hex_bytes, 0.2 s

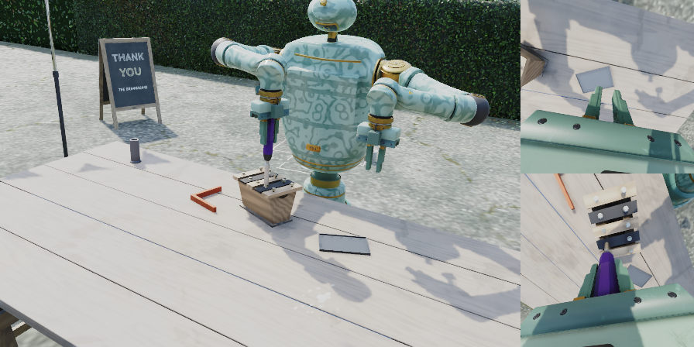R 43 413 1295, 1 100 0, 80 -1 60, 28. L 347 454 1207, 0 100 0, 85 0 -53, 20. Base. Camera 692, 2 38 93, 100 -4 0

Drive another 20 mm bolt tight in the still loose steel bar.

80080381C800800800FFF800800800800800800D12800800800
